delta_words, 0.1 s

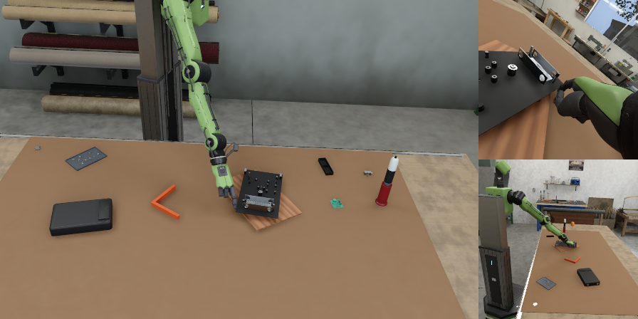R 5 1168 1299, 5 100 -7, 27 -8 -96, 0, tips 32 78 95, 29 110 121, 5 40 64, -10 38 58. Base. Camera 1953, 3 60 80, 100 -4 0

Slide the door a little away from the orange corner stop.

R up 11 near 1 tipaway 4 cw 6 tipleft 1t500500499i501504499m500500500r500500501 B500500500
